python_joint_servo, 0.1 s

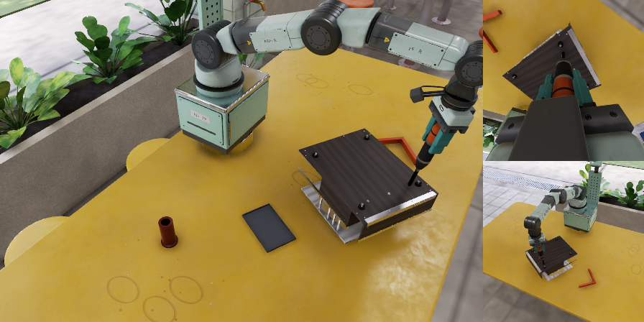R joints 2 62 9 34 -6 88 -34, 650 -21 302, -7 3 -100, 60 -80 -7, 34. Camera 673 -879 911, -42 60 -68, 82 57 0
arm.servo_j([0.042, 1.078, 0.160, 0.599, -0.111, 1.542, -0.597])
arm.gripper.move(0.034)

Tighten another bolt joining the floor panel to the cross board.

arm.servo_j([0.042, 1.078, 0.160, 0.601, -0.111, 1.540, -0.597])
arm.gripper.move(0.000)
